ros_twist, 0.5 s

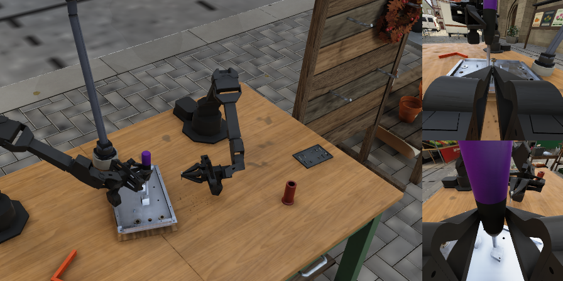R 310 -9 951, -9 94 -34, 100 10 1, 31. L 358 118 894, -43 -90 -6, -90 43 0, 2. Camera 1455 -764 2194, -58 52 -63, 63 77 7

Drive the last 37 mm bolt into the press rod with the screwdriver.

right_twist: {linear: {x: -0.001, y: 0.000, z: -0.001}, angular: {x: 0.00, y: 0.00, z: 0.00}}
right_gripper: {position: 0.021}
left_twist: {linear: {x: 0.000, y: 0.000, z: 0.000}, angular: {x: 0.00, y: 0.00, z: 0.00}}
left_gripper: {position: 0.000}
